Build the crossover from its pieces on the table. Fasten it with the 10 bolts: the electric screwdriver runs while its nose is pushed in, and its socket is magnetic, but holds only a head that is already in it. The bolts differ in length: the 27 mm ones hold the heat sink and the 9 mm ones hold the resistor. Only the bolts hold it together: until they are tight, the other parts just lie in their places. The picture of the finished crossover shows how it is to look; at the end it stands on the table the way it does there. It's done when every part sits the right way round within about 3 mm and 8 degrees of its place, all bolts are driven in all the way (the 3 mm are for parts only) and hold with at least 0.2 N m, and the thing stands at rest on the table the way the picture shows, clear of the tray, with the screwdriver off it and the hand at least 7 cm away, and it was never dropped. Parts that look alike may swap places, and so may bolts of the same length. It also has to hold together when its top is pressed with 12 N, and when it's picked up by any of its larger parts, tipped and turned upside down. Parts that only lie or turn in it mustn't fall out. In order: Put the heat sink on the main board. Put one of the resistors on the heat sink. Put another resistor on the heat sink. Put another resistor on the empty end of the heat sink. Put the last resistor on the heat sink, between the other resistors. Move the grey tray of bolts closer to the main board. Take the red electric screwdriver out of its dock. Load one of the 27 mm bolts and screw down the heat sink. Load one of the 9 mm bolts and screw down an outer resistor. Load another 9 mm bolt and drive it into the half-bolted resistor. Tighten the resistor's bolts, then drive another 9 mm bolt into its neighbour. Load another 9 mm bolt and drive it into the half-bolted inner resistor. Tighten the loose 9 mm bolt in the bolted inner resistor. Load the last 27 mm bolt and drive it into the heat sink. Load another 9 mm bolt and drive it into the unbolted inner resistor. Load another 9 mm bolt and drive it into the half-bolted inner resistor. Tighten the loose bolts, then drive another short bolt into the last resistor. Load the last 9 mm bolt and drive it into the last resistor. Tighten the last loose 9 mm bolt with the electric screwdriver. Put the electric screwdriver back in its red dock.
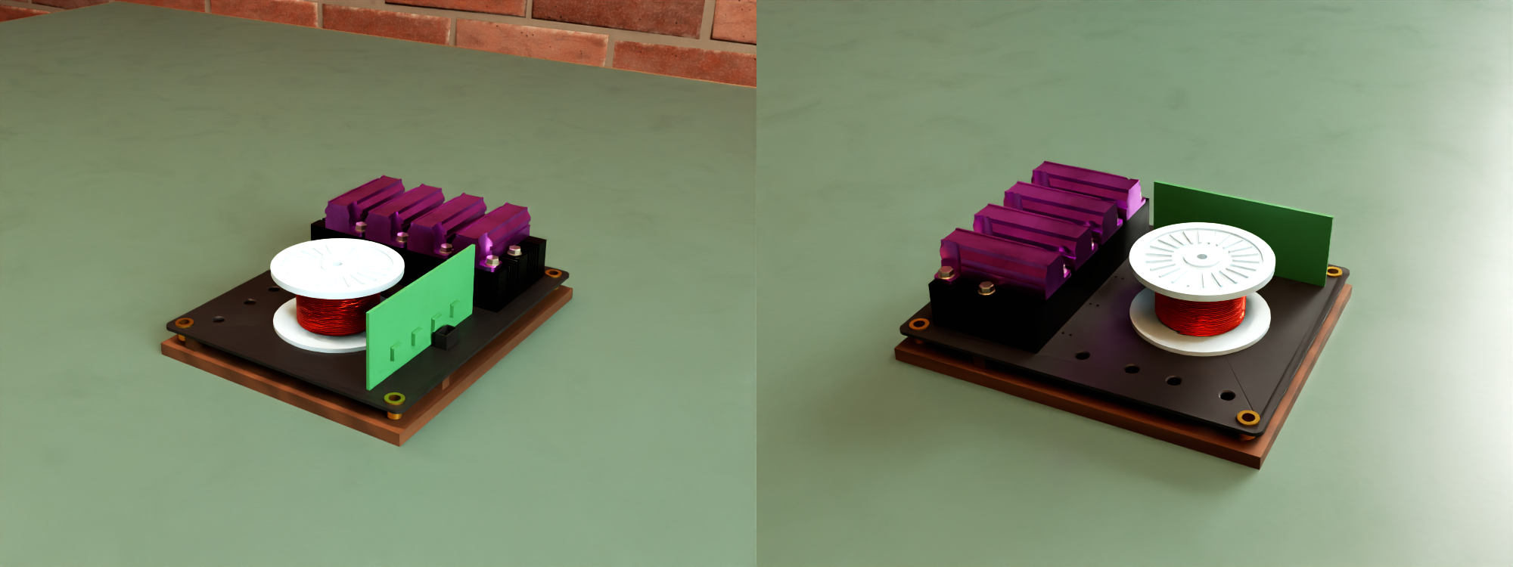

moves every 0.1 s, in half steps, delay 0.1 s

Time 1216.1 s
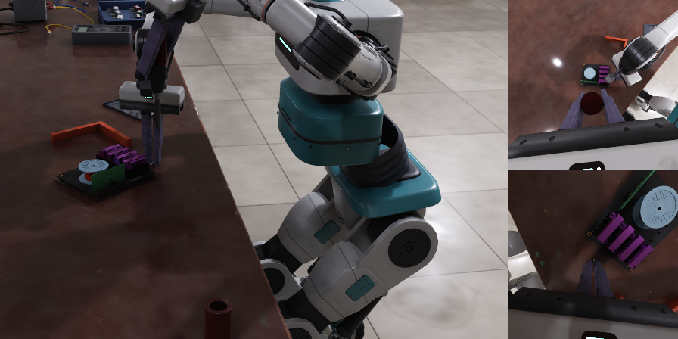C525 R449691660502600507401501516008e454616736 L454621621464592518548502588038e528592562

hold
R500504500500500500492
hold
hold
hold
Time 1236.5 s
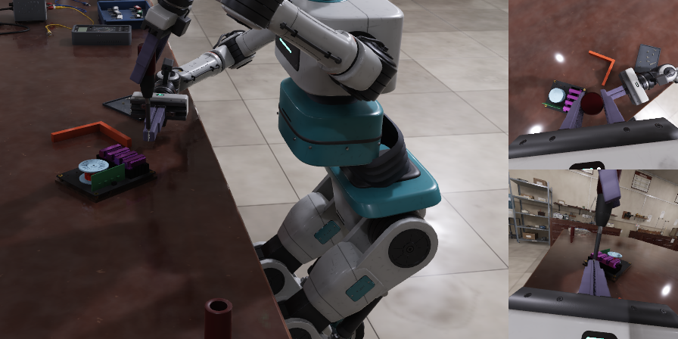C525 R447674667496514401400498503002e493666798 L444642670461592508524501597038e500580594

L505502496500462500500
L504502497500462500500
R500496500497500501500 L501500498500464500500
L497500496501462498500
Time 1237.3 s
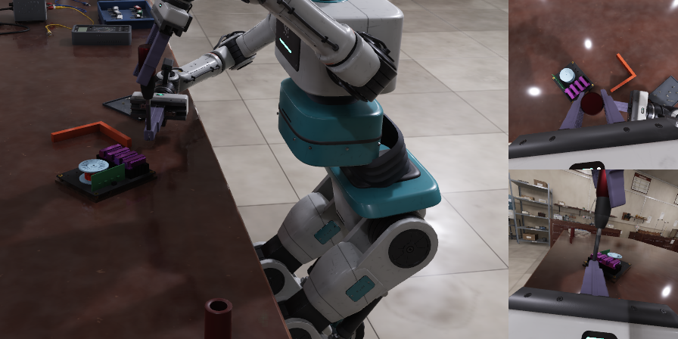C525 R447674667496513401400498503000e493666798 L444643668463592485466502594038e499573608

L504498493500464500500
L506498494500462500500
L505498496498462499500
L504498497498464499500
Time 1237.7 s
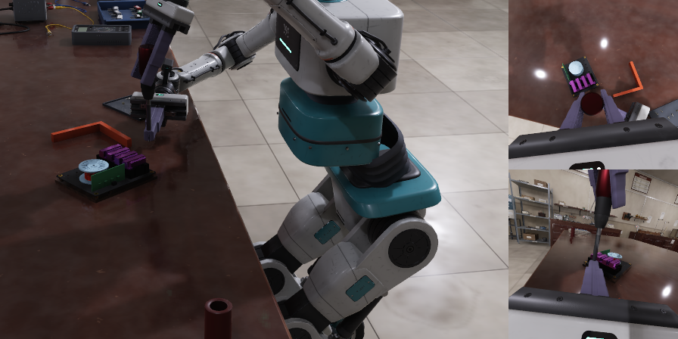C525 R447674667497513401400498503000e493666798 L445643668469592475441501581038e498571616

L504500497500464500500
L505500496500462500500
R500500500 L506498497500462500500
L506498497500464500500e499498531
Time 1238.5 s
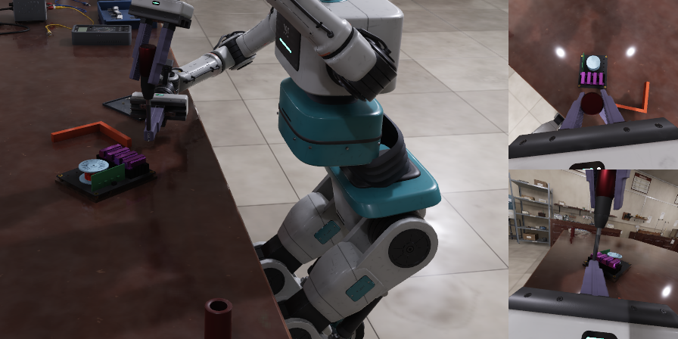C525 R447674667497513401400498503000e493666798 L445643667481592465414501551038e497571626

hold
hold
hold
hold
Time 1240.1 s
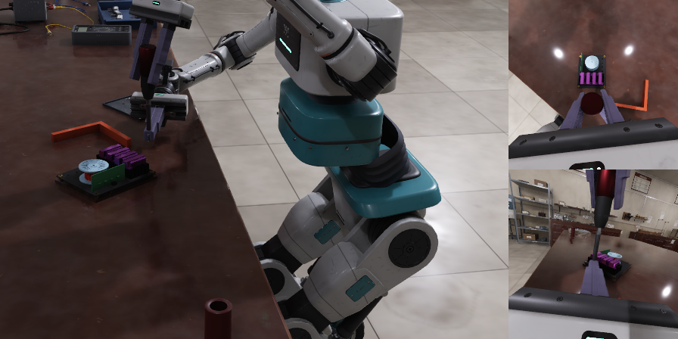C525 R447674667497513401400498503000e493666798 L445643667480592466415501553038e497571625

hold
hold
hold
hold
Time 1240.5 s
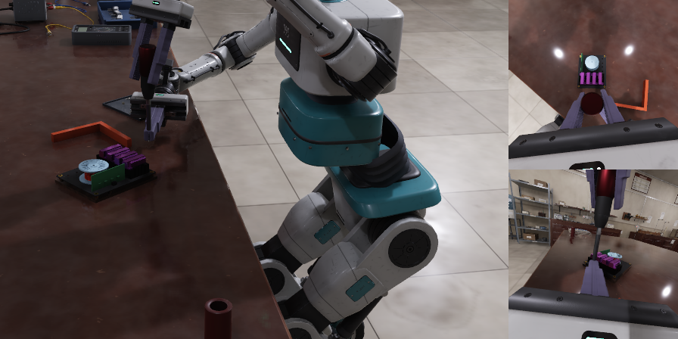C525 R447674667497513401400498503000e493666798 L445643667480592466415501553038e497571625

hold
hold
hold
hold
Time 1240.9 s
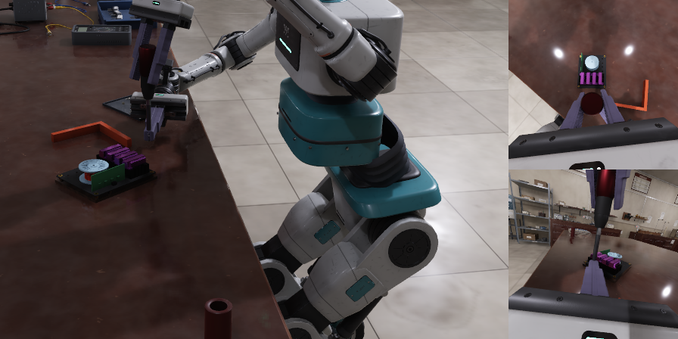C525 R447674667497513401400498503000e493666798 L445643667480592466415501553038e497571625

hold
hold
hold
hold
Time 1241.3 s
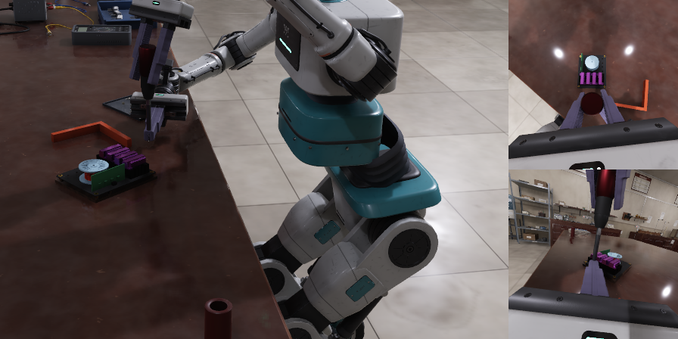C525 R447674667497513401400498503000e493666798 L445643667480592466415501553038e497571625

hold
hold
hold
hold
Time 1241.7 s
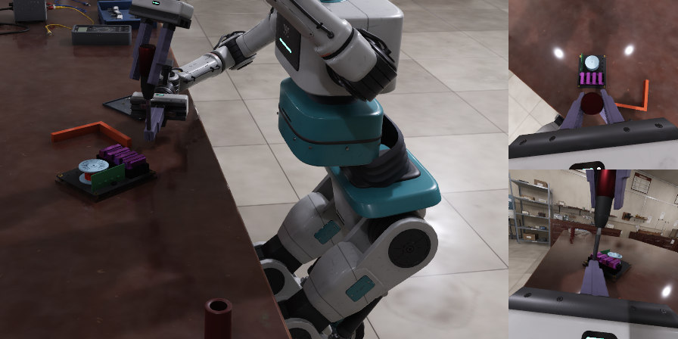C525 R447674667497513401400498503000e493666798 L445643667480592466415501553038e497571625

hold
hold
hold
hold
hold
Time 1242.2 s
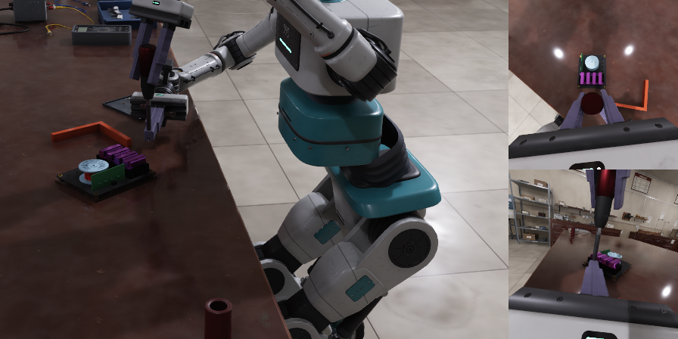C525 R447674667497513401400498503000e493666798 L445643667480592466415501553038e497571625

hold
hold
hold
hold
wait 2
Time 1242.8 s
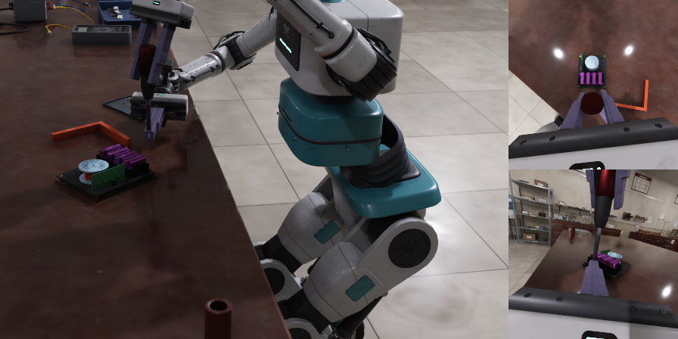C525 R447674667497513401400498503000e493666798 L445643667480592466415501553038e497571625

hold
hold
hold
hold
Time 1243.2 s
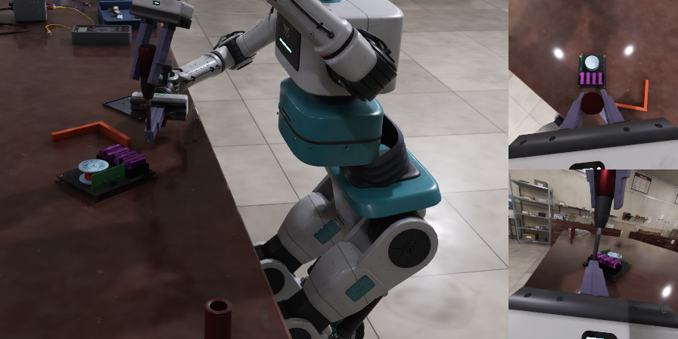C525 R447674667497513401400498503000e493666798 L445643667480592466415501553038e497571625

hold
hold
hold
hold
hold
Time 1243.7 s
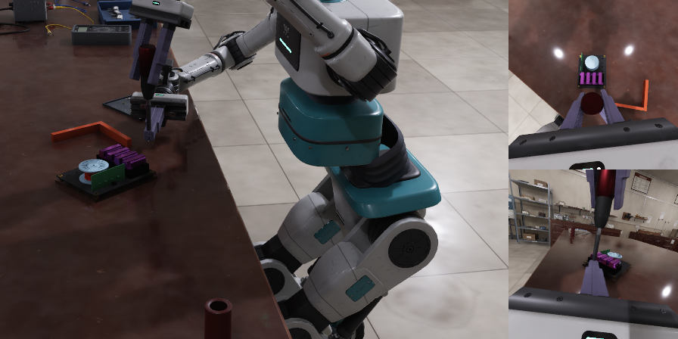C525 R447674667497513401400498503000e493666798 L445643667480592466415501553038e497571625

hold
hold
hold
hold
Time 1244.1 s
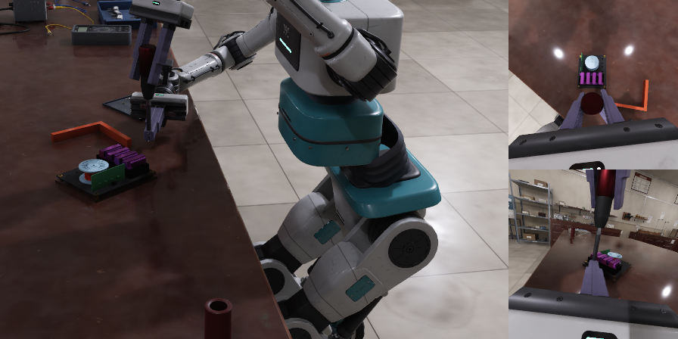C525 R447674667497513401400498503000e493666798 L445643667480592466415501553038e497571625

hold
hold
hold
hold
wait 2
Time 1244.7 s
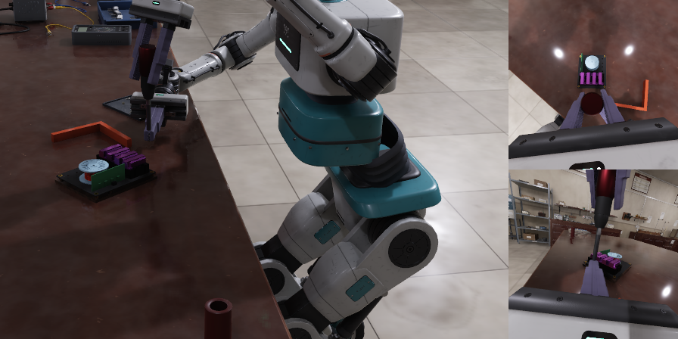C525 R447674667497513401400498503000e493666798 L445643667480592466415501553038e497571625

hold
hold
hold
hold
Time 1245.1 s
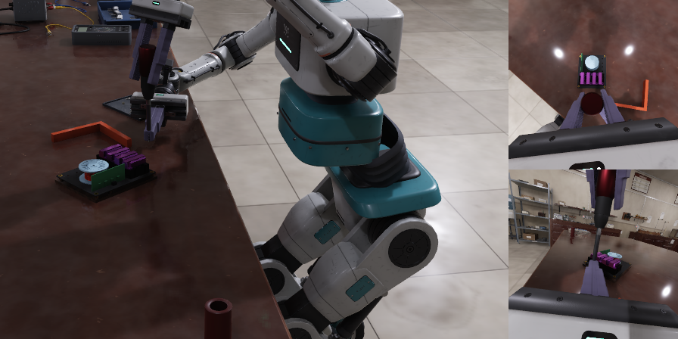C525 R447674667497513401400498503000e493666798 L445643667480592466415501553038e497571625

hold
hold
hold
hold
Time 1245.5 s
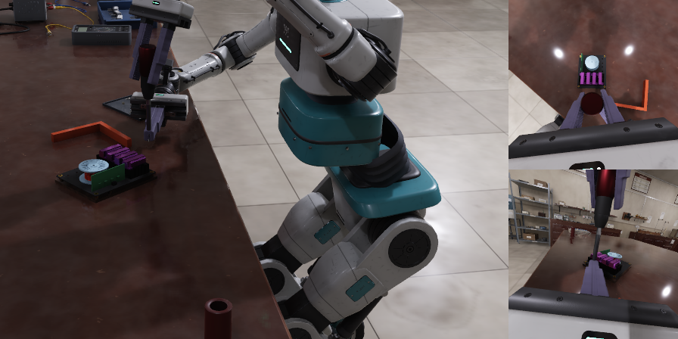C525 R447674667497513401400498503000e493666798 L445643667480592466415501553038e497571625

hold
hold
hold
hold
hold
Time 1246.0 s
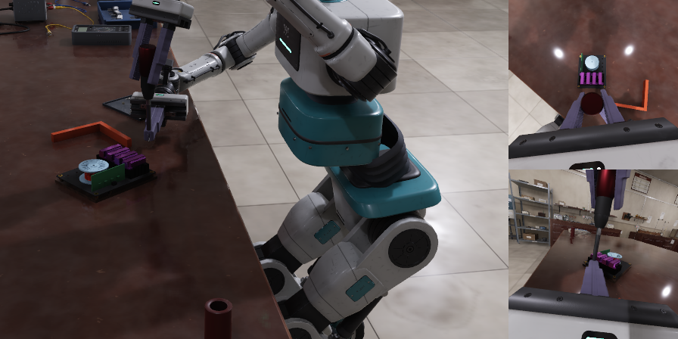C525 R447674667497513401400498503000e493666798 L445643667480592466415501553038e497571625

hold
hold
hold
hold
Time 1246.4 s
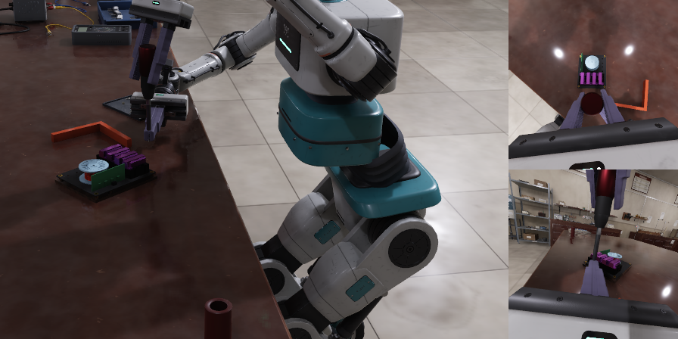C525 R447674667497513401400498503000e493666798 L445642667480592466415502553038e497571625

hold
hold
hold
hold
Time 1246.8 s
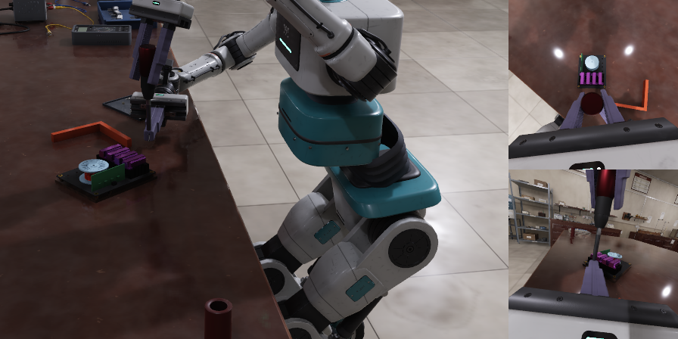C525 R447674667497513401400498503000e493666798 L445643667480592466415501553038e497571625

hold
hold
hold
hold
hold
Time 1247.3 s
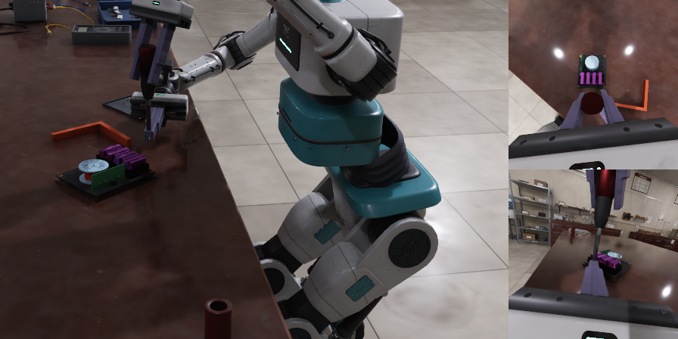C525 R447674667497513401400498503000e493666798 L445643667480592466415501553038e497571625

hold
hold
hold
hold
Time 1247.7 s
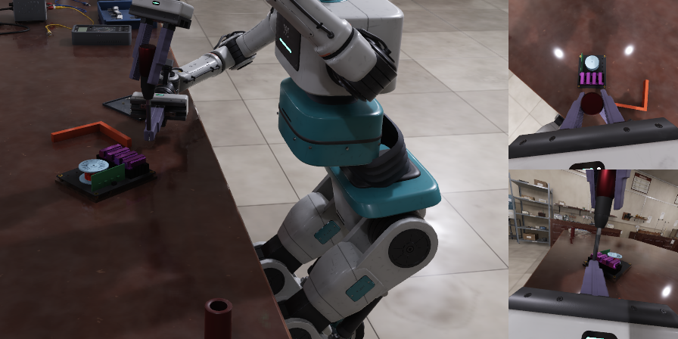C525 R447674667497513401400498503000e493666798 L445643667480592466415501553038e497571625

hold
hold
hold
hold
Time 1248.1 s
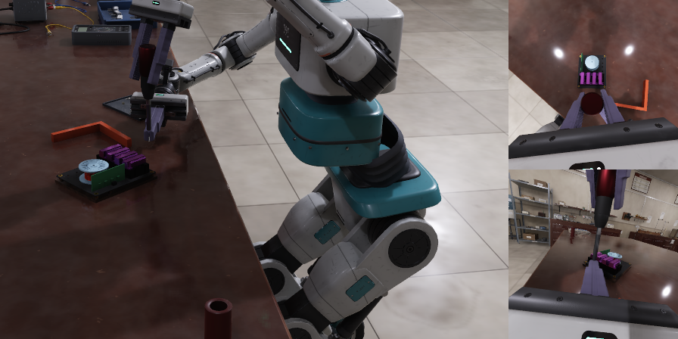C525 R447674667497513401400498503000e493666798 L445643667480592466415501553038e497571625

hold
hold
hold
hold
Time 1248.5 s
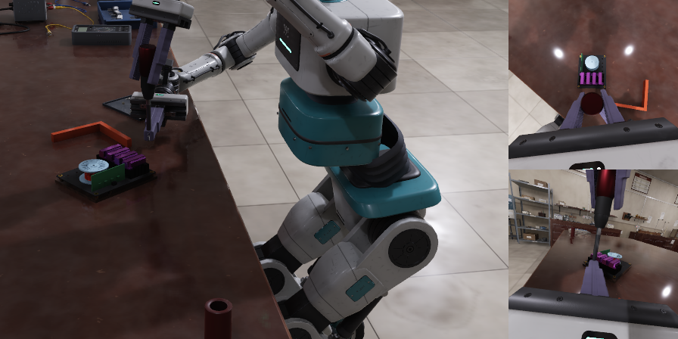C525 R447674667497513401400498503000e493666798 L445643667480592466415502553038e497571625

hold
hold
hold
hold
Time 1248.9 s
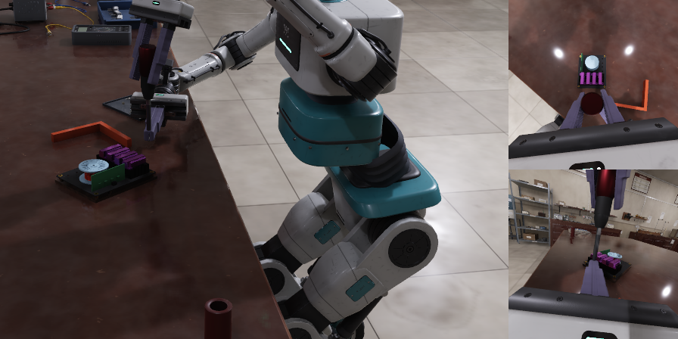C525 R447674667497513401400498503000e493666798 L445643667480592466415501553038e497571625

hold
hold
hold
hold
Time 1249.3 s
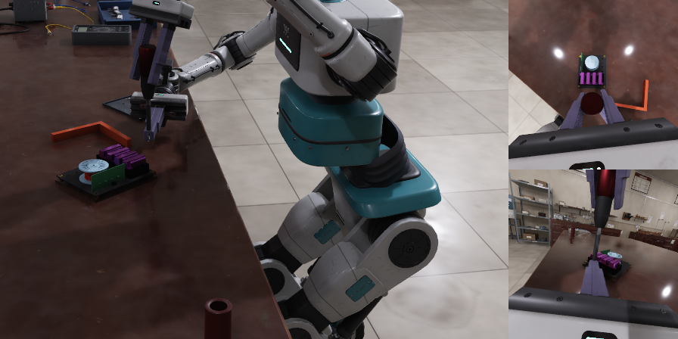C525 R447674667497513401400498503000e493666798 L445643667480592466415501553038e497571625

hold
hold
hold
hold
hold
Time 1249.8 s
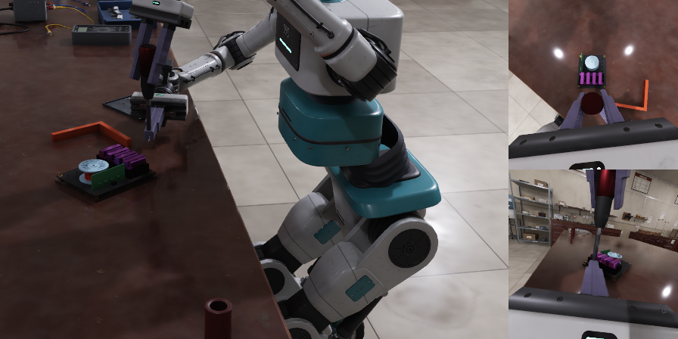C525 R447674667497513401400498503000e493666798 L445643667480592466415501553038e497571625

hold
hold
hold
hold
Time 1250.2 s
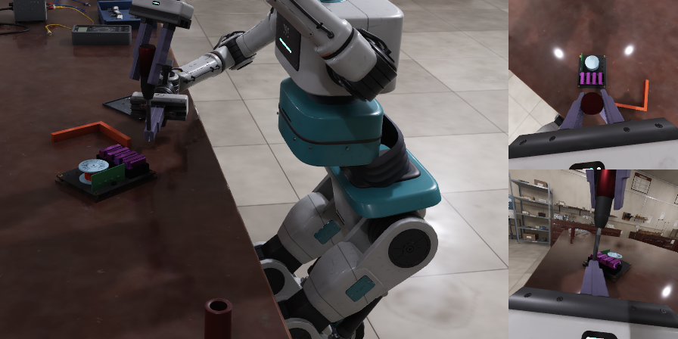C525 R447674667497513401400498503000e493666798 L445643667480592466415501553038e497571625

hold
hold
hold
hold
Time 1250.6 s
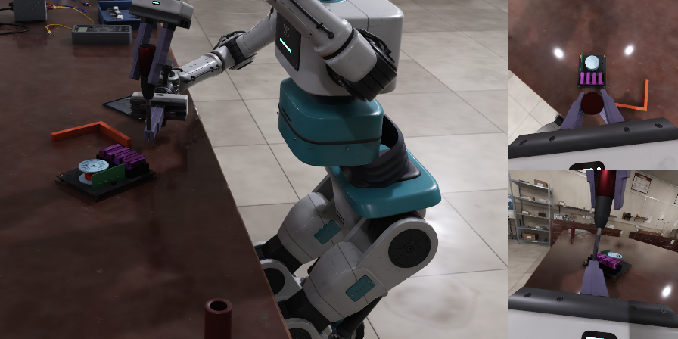C525 R447674667497513401400498503000e493666798 L445643667480592466415502553038e497571625

hold
hold
hold
hold
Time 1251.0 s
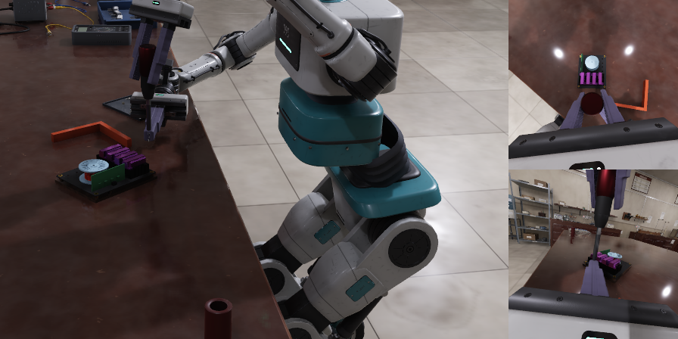C525 R447674667497513401400498503000e493666798 L445643667480592466415501553038e497571625

hold
hold
hold
hold
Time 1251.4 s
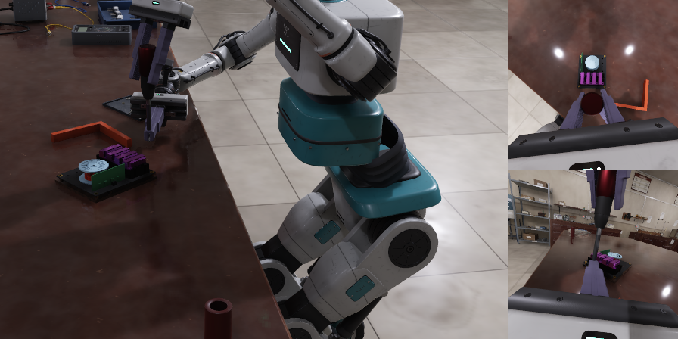C525 R447674667496513401400498503000e493666798 L445643667480592466415502553038e497571625

hold
hold
hold
hold
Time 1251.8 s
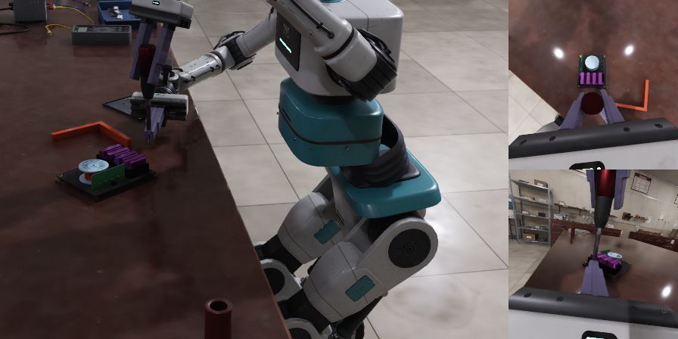C525 R447674667497513401400498503000e493666798 L445643667480592466415501553038e497571625

hold
hold
hold
hold
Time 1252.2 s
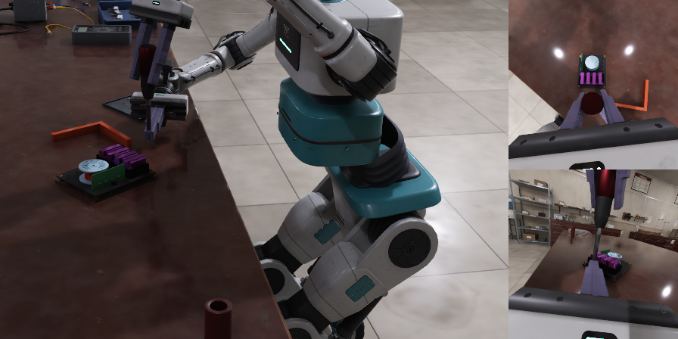C525 R447674667497513401400498503000e493666798 L445643667480592466415502553038e497571625

hold
hold
hold
hold
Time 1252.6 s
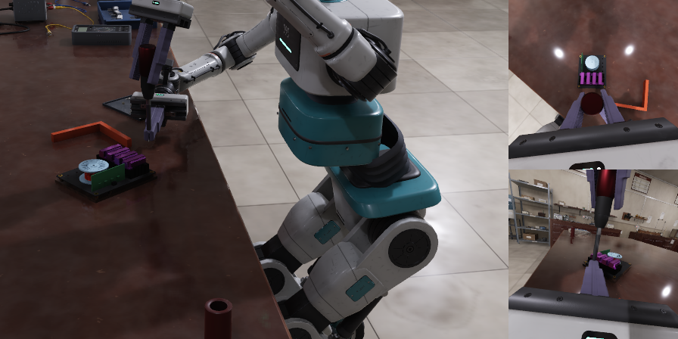C525 R447674667497513401400498503000e493666798 L445643667480592466415501553038e497571625

hold
hold
hold
hold
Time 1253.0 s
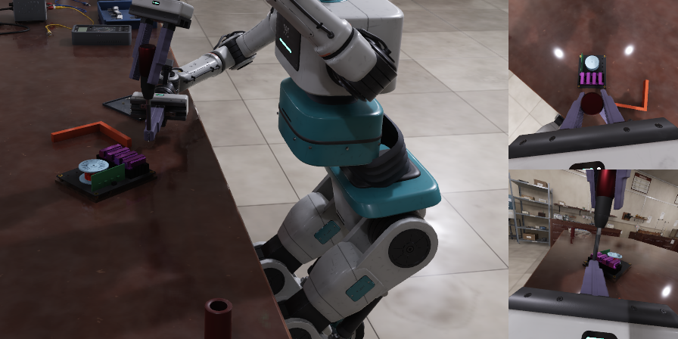C525 R447674667497513401400498503000e493666798 L445643667480592466415501553038e497571625

hold
hold
hold
hold
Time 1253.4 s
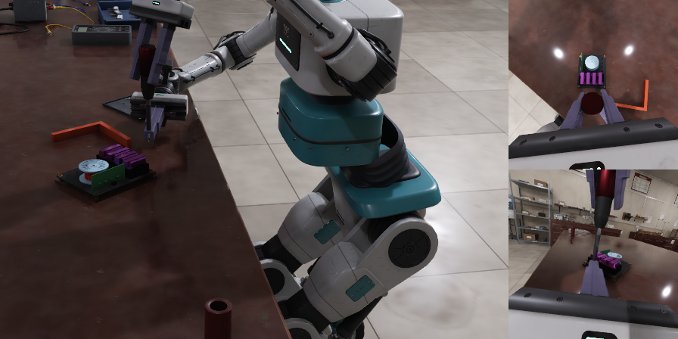C525 R447674667497513401400498503000e493666798 L445643667480592466415501553038e497571625

hold
hold
hold
hold
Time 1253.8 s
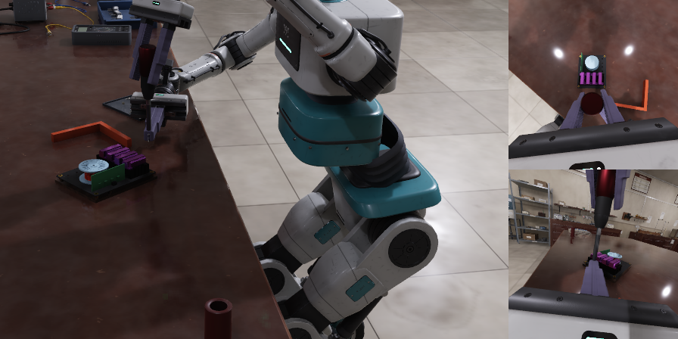C525 R447674667497513401400498503000e493666798 L445643667480592466415501553038e497571625

hold
hold
hold
hold
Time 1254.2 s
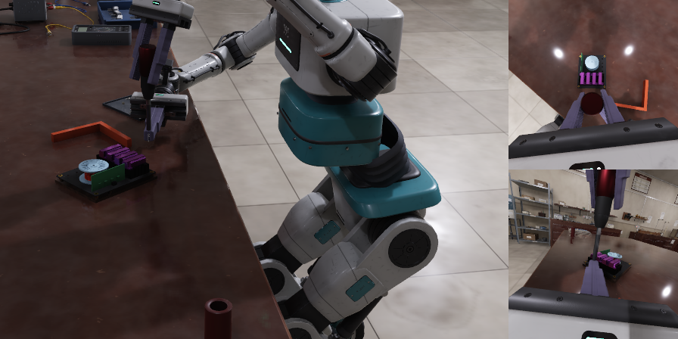C525 R447674667497513401400498503000e493666798 L445643667480592466415501553038e497571625

hold
hold
hold
hold
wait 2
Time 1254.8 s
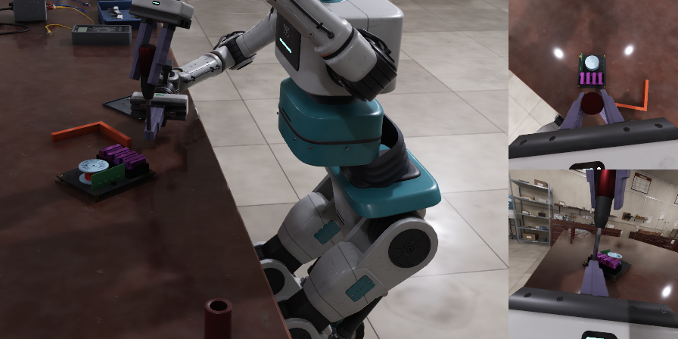C525 R447674667497513401400498503000e493666798 L445643667480592466415501553038e497571625

hold
hold
hold
hold
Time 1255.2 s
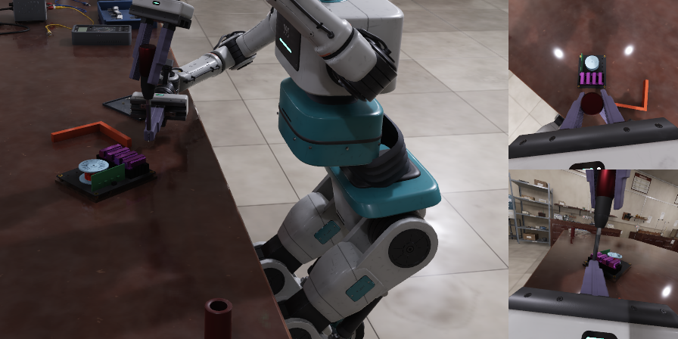C525 R447674667497513401400498503000e493666798 L445643667480592466415501553038e497571625

hold
hold
hold
hold
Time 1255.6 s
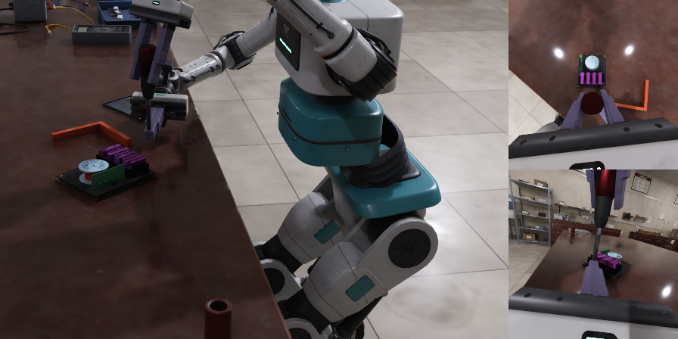C525 R447674667497513401400498503000e493666798 L445643667480592466415501553038e497571625

hold
hold
hold
hold
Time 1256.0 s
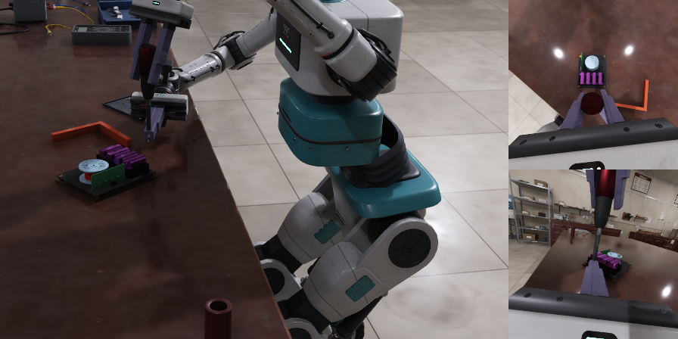C525 R447674667497513401400498503000e493666798 L445643667480592466415502553038e497571625

hold
hold
hold
hold
hold
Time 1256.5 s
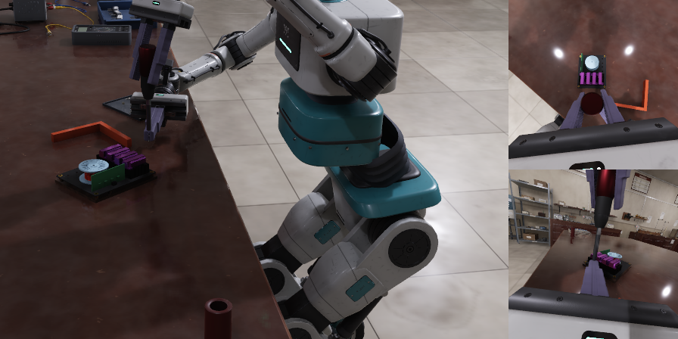C525 R447674667497513401400498503000e493666798 L445643667480592466415501553038e497571625

hold
hold
hold
hold
hold
